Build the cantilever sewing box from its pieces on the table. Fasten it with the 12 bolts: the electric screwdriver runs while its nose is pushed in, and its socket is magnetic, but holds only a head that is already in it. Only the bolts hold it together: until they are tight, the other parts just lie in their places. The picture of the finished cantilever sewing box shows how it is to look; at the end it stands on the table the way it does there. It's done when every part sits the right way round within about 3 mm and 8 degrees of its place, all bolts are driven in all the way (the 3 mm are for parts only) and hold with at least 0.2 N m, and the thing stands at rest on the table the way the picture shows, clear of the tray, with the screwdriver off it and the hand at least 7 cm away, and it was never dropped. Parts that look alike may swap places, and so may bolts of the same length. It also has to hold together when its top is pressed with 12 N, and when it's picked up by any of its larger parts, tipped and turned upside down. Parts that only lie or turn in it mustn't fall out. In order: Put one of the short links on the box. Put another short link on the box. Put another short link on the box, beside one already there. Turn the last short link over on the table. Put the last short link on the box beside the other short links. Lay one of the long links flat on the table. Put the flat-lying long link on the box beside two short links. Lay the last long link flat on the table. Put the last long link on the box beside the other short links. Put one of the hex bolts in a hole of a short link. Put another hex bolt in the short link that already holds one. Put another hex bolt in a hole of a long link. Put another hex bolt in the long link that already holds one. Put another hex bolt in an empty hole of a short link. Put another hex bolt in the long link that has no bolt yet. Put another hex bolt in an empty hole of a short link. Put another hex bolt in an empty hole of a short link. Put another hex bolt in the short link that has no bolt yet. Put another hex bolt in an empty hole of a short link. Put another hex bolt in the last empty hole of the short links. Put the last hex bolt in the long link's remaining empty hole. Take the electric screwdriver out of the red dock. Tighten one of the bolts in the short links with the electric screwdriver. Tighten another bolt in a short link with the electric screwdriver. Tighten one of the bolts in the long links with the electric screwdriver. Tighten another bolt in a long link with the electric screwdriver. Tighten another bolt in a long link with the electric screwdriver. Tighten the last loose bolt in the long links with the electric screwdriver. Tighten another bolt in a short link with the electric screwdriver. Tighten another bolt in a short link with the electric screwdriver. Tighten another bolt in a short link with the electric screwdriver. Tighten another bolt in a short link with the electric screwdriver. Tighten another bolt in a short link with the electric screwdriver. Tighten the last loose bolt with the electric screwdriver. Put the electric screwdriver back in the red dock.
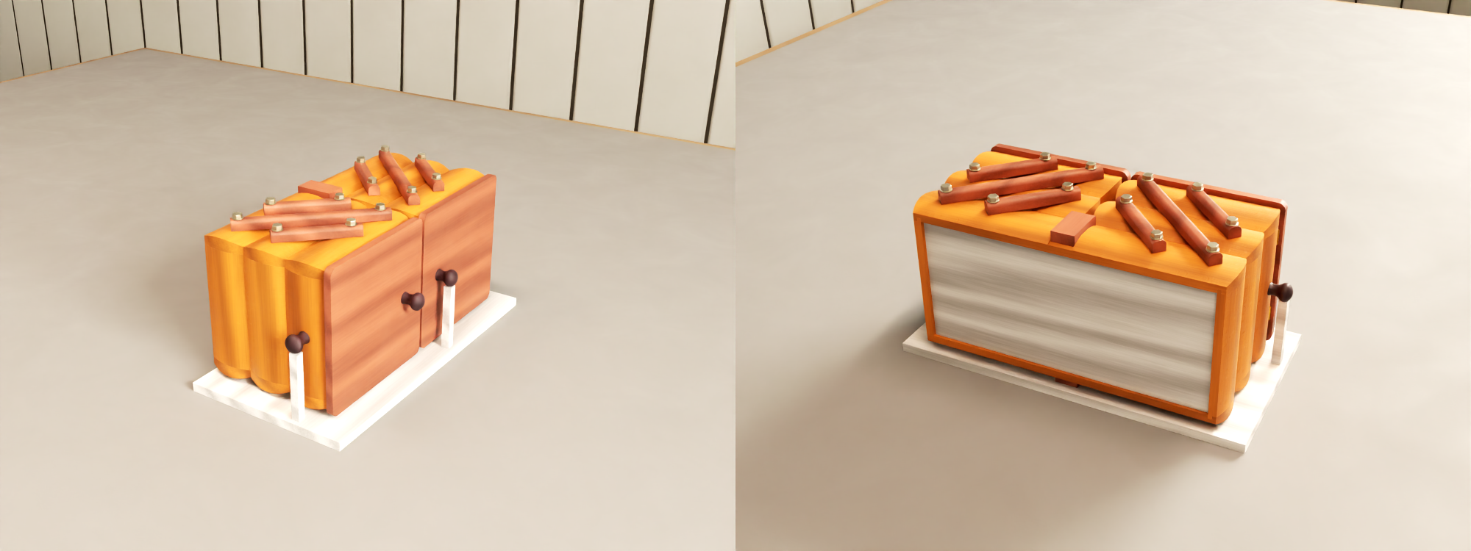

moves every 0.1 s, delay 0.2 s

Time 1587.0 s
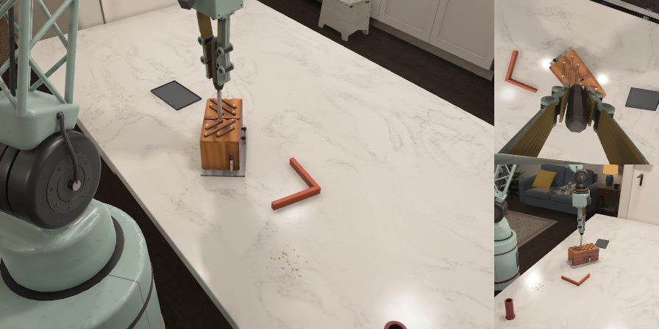C540 R481641505503600507431497573028e451461438

hold
hold
hold
hold
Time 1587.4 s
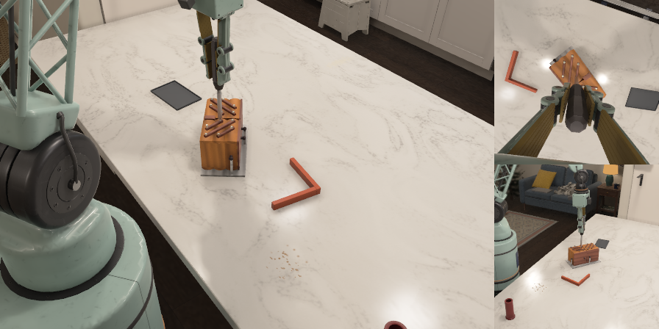C540 R481641505503600507431497573028e451461438

hold
hold
hold
hold
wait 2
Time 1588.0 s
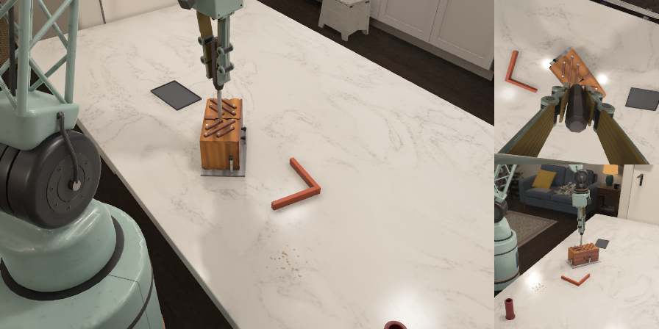C540 R481641505503600507431497573028e451461438

R500501500
R501500500
hold
R501500500500500500500
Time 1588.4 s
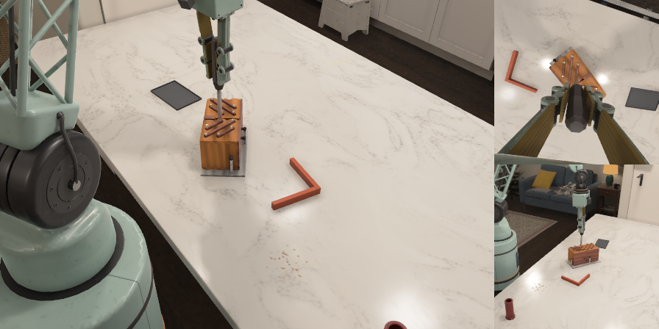C540 R481641505503600507432497573028e451461438

hold
hold
hold
R500501500
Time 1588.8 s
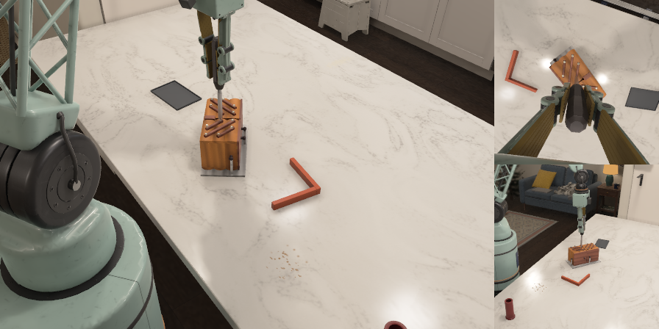C540 R482641505503600507431497573028e451461438

R500501500500500500500
hold
hold
hold
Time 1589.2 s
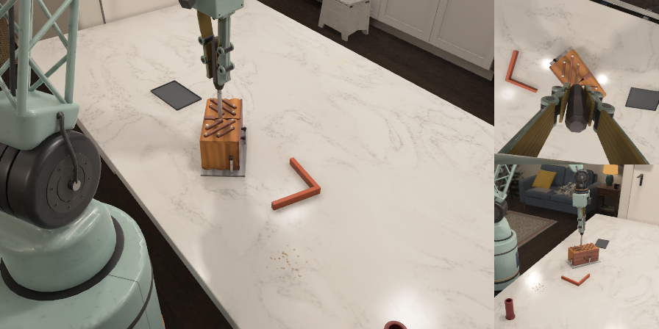C540 R481641505503600506431497573028e451461438

hold
hold
hold
hold
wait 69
